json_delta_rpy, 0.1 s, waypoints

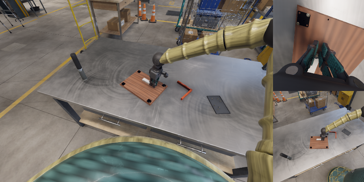R 738 -2 30, 3 5 -100, -87 50 0, 13. Camera 126 14 662, 63 12 -77, 19 -98 0

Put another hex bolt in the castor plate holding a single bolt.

{"arm": {"position": {"x": -0.1, "y": -0.5, "z": 0.4}, "rotation": {"roll": -0.3, "pitch": -0.1, "yaw": 0.2}}}
